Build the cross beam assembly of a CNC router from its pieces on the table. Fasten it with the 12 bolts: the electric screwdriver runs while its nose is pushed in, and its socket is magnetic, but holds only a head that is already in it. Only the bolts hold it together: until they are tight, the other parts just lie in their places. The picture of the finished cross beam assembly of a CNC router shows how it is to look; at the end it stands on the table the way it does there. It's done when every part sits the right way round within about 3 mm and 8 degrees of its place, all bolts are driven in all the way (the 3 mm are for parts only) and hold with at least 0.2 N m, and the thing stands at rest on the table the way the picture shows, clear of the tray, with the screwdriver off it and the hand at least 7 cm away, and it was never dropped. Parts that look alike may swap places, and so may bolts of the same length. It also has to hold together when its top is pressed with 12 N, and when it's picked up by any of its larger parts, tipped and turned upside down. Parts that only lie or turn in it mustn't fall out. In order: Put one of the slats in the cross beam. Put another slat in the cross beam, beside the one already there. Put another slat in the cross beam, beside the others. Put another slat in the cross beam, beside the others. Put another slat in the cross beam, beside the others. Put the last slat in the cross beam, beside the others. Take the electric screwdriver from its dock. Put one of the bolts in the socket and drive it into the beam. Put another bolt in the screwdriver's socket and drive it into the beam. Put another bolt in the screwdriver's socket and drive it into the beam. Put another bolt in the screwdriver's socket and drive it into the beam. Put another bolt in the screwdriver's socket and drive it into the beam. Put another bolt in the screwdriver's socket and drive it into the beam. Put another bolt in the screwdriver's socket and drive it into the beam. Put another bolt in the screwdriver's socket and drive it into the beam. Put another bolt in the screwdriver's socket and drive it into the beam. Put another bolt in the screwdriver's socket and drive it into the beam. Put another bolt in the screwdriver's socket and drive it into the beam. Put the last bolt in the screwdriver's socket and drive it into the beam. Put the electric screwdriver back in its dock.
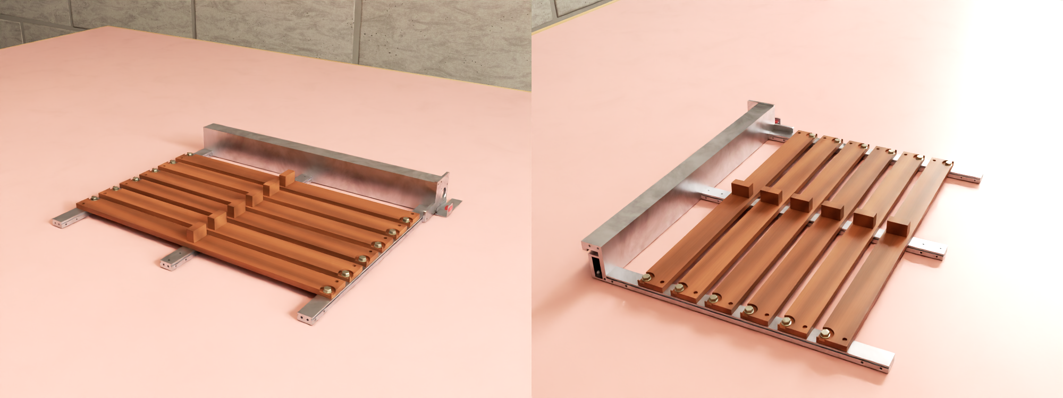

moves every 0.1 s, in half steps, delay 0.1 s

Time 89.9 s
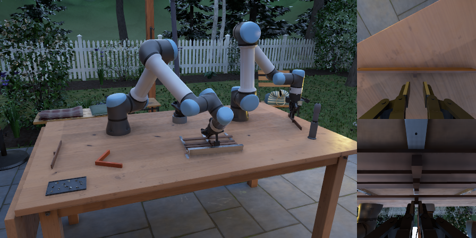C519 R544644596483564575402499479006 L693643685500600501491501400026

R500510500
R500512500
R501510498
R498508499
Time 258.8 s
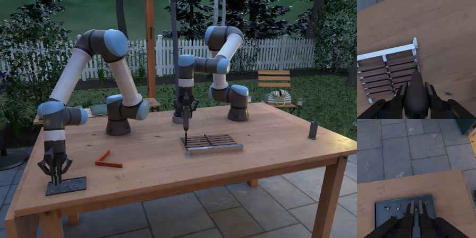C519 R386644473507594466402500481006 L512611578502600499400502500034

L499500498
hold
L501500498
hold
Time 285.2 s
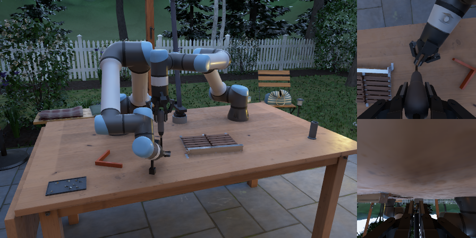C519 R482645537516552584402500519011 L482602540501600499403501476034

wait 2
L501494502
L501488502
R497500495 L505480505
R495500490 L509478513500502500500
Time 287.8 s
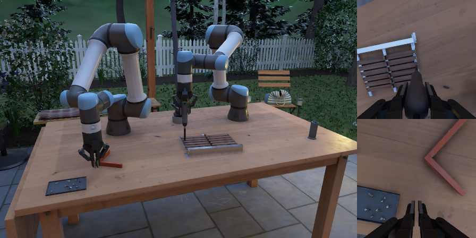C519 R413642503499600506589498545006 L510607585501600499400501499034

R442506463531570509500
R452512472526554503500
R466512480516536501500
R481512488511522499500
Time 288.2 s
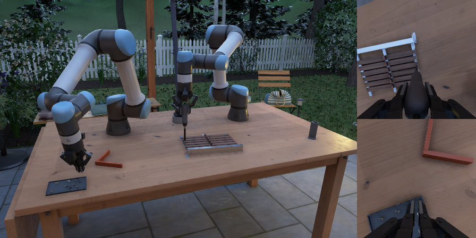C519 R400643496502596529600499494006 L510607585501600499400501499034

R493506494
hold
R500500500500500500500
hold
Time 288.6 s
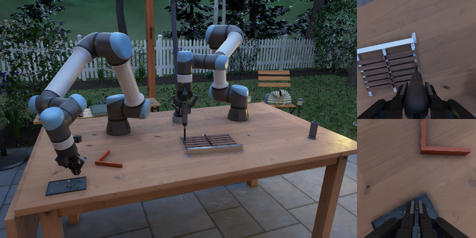C519 R397645494506594534599499484006 L510607585501600499400501499034

hold
hold
hold
hold
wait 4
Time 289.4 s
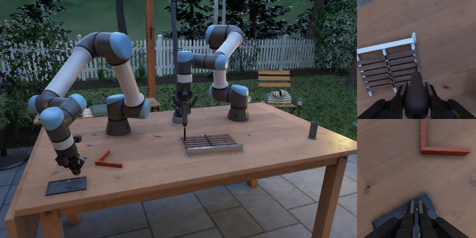C519 R397645494506594534599499484006 L510607585501600499400501499034

hold
hold
hold
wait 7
L499500502
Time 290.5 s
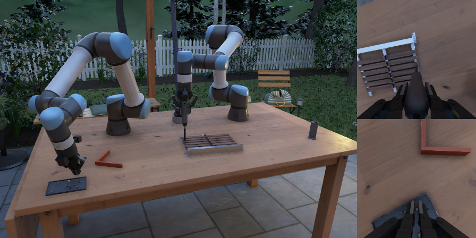C519 R397645494506594534599499484006 L510607585501600499400501499034

L499504502
L499506504
L499506504
L499504502
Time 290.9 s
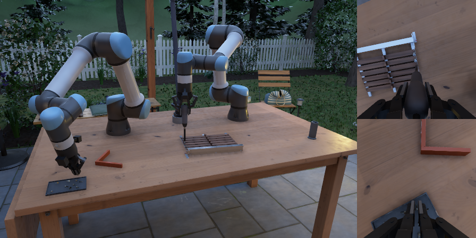C519 R397645494506594534599499484006 L510608586501600499400501499034

L501506502
hold
L499502502
L500502500
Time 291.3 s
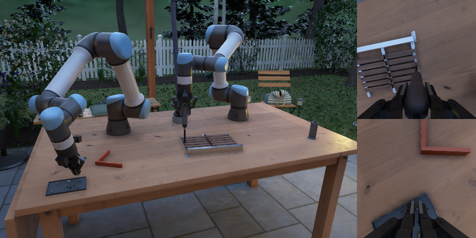C519 R397645494506594534599499484006 L510610586501600499400501499034

L498502499
L500502500
hold
L502502501
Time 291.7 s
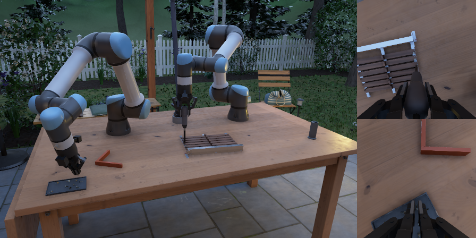C519 R397645494506594534599499484006 L510610586502600499400501499034

L502500501
L502500501
L500500500
L500502500
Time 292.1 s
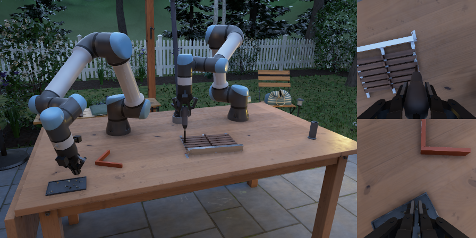C519 R397645494506594534599499484006 L510611586501600499400501499034

L500502500
L500498500
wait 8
L499500502
hold
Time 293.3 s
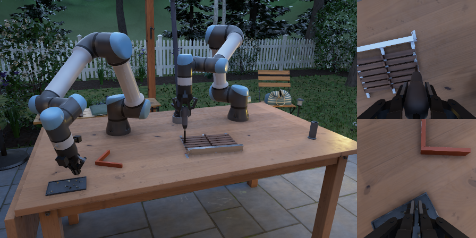C519 R397645494506594534599499484006 L510611586501600499400501499034

L498500501
L496500499
L497500497
L499500496
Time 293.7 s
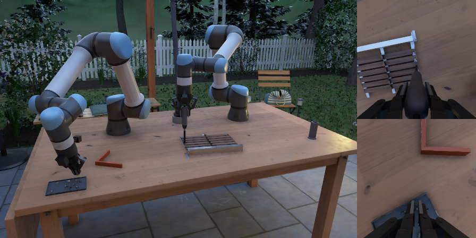C519 R397645494506594534599499484006 L510611586502600499400502499034

hold
L502500499
L504500501
L503500503
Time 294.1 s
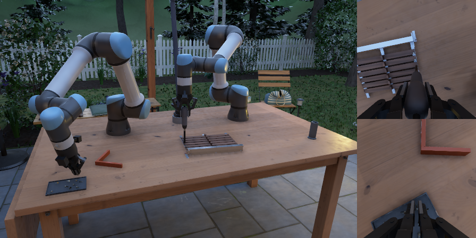C519 R397645494506594534599499484006 L510611586501600499400501499034

hold
L498500501
L498500501500502500500
L498500499
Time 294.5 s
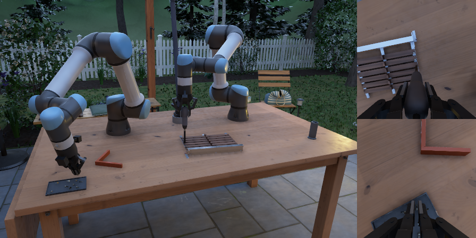C519 R397645494506594534599499484006 L510611586502600499400502499034

L499500498
hold
hold
L502500501
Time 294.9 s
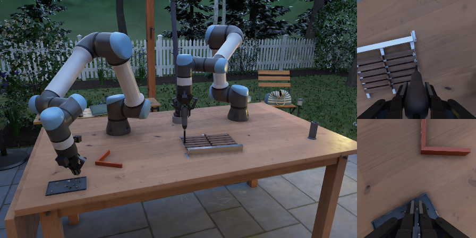C519 R397645494506594534599499484006 L510611586502600499400502500034

hold
hold
hold
hold
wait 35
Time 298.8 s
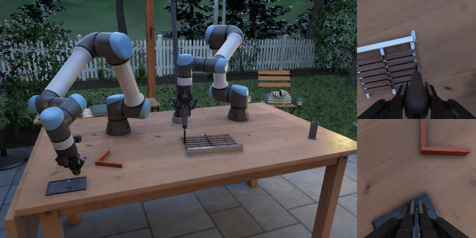C519 R397645494506594534599499484006 L510611586501600499400501500034

hold
L500502500
R500502500 L500504500
R500506500 L500506500
R500512500500502500500 L498508499
R501518498 L500508500
R501522498 L500508500
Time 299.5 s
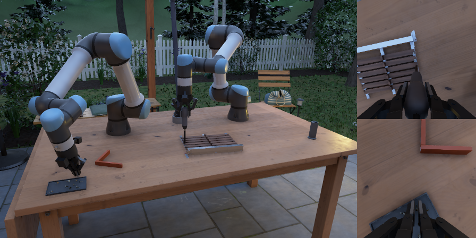C519 R397647494506594534599499484006 L510612586502600499400502500034

R500520500 L500508500
R500516500
R500510500 L500508500
hold
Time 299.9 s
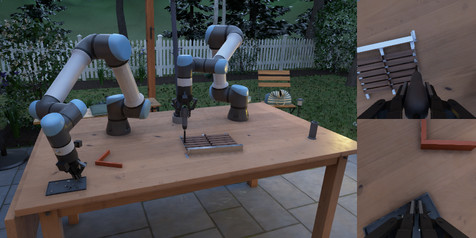C519 R397650494506594534599499483006 L510612586501600499400501500034

R500502500 L500508500
R502504501
R502504501500502500500 L500508500
L500510500
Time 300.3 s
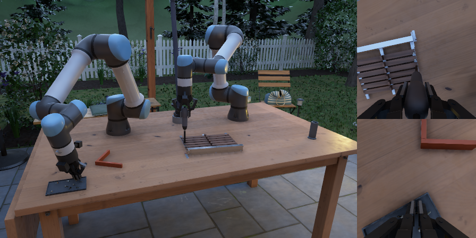C519 R398651494506594534599499483006 L510612586501600499400501500034

hold
R500504500500500500495
hold
hold
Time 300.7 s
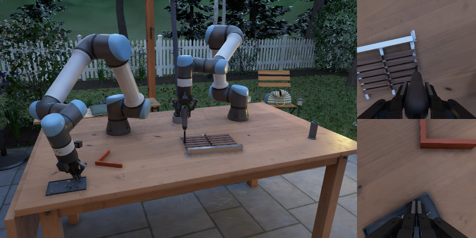C519 R397651494506594534598500482002 L510612586501600499400501500034

hold
R502504501
L500508500
hold
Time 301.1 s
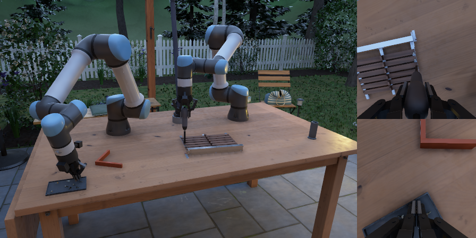C519 R397651494506594534598500482001 L510613586501600499400501500034

hold
L500510500
hold
hold
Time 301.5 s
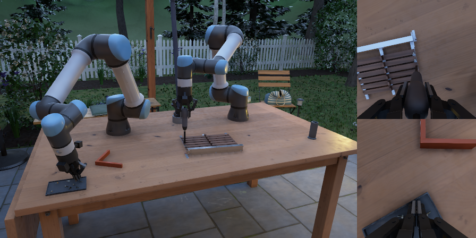C519 R398651494506594534598500482001 L510613586501600499400501500034

L500510500
R500502500
R500494500
R499484502
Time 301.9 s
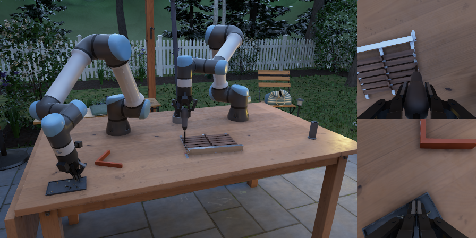C519 R398651494506594534598500483001 L510613586501600499400501500034

R500476500
R501474498
R500480500
R500490500
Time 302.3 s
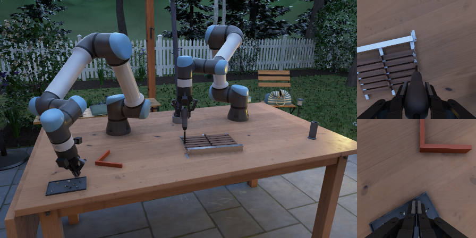C519 R398646494506594533598500483001 L510613586501600499400501500034

R500498500
hold
hold
hold
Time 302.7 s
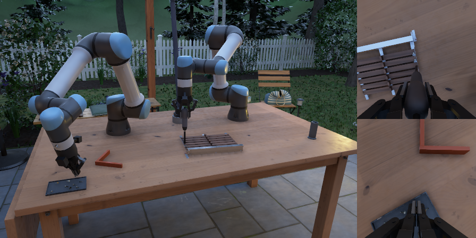C519 R398645494506594534598500483001 L510613586501600499400501500034

hold
hold
hold
hold
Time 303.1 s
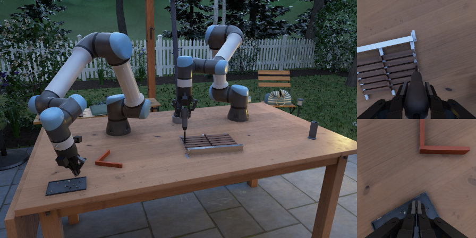C519 R398645494506594534598500483001 L510613586501600499400501500034

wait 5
L499502502
R500498500 L499496502
R503496503498496499500 L504496501499500504500
R507494506496492499500 L510500501500500506500
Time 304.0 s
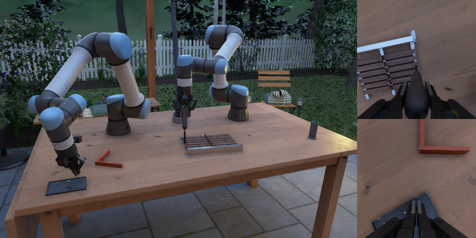C519 R398645494506594534599499483001 L510612586501600499400501500034

R517492513491480502500 L517500499501500513500
R527490520485466502500 L523500498499500516500
R544490529475448499500 L527500499501500519500
R558494537470434496500 L527502499500500521500
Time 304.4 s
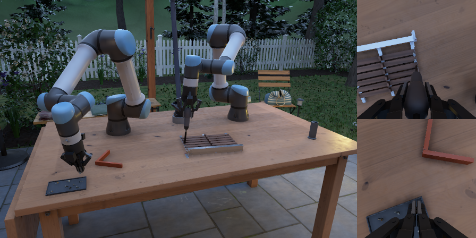C519 R402643497500597526600499503001 L514612586491600499400491500034

R567498542465422490500 L529504500500500523500
R568500545465414486500 L529504500500500523500
R569502543467412478500 L527504501500500521500
R571502541470414473500 L523504500501500519500
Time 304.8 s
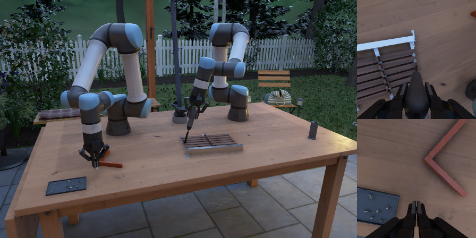C519 R416643506501600500581499559001 L521613586475597499403474500034

R573502542476414468500 L516502501501500513500
R573502542481414465500 L510498501502500509500
R574504538488414461500 L506494500500500506500
R577504535495414459500 L502492499
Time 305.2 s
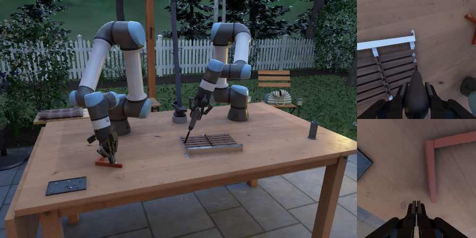C519 R432643515527596491528501596001 L524614586466594499406466500034

R582504534503412459500 L500492500
R586504533510412459500 L500494500
R590506536515414461500
R591506539521414462500
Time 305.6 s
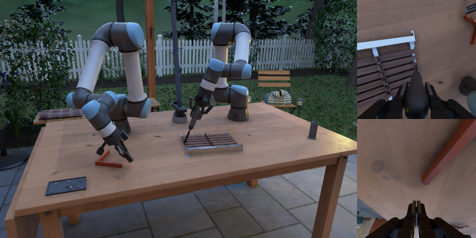C519 R450644523551584519464501593001 L524613586466594499406466500034

R593502539528414468500
R592502541533414472500
R586502541533420478500
R574502538532430484500
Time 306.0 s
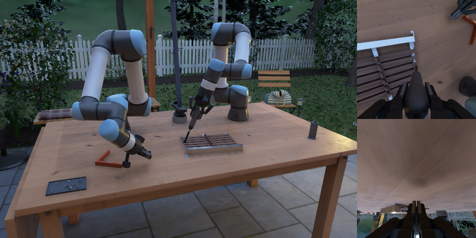C519 R470645531541566563415501553001 L524613586465594499406465500034

R556500531526446491500
R538500521520464495500 L500498500
R521500508511480499500
R510502503506492500500
